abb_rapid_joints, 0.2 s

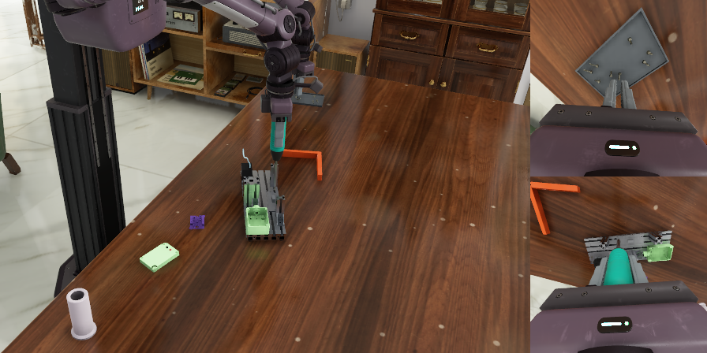R joints 106 10 -128 84 -56 19 -42, 525 -56 194, 1 0 -100, 43 -90 0, 36. L joints 66 74 -105 68 -52 7 -36, 387 573 39, 0 0 -100, 83 -56 0, 8. Torso joints 802. Base. Camera 901 -1229 873, -27 79 -54, 93 35 4
T_ROB_R: MoveAbsJ [106.5,10.2,-127.7,83.9,-56.5,19.1,-41.5], vmax, fine, tool0;
T_ROB_R: g_MoveTo 36.0;
T_ROB_L: MoveAbsJ [65.8,74.2,-104.6,68.2,-51.8,6.9,-36.5], vmax, fine, tool0;
T_ROB_L: g_MoveTo 7.9;
Set_torso [801.5];
Set_base [0.0,0.0,0.0];

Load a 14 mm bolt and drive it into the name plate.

T_ROB_R: MoveAbsJ [106.3,10.1,-127.7,83.8,-56.4,19.0,-41.5], vmax, fine, tool0;
T_ROB_R: g_MoveTo 26.2;
T_ROB_L: g_MoveTo 8.9;
Set_base [-0.2,-0.2,0.0];
